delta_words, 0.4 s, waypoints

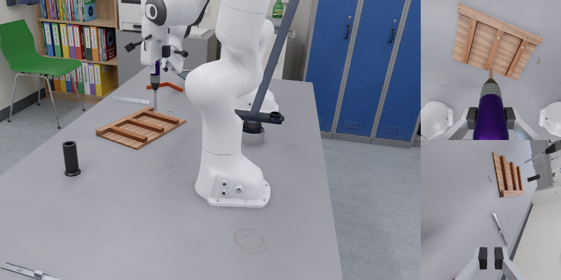R -190 503 1792, -15 61 -78, -50 -73 -47, 9. L -179 381 1351, 0 100 0, 19 0 98, 35. Camera 632, 2 44 90, 100 -5 0

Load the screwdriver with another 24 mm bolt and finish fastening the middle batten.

R right 27 away 98 tipaway 18 ccw 18 tipleft 14 open 1 L right 7 down 24 near 10 tipaway 0 close 35
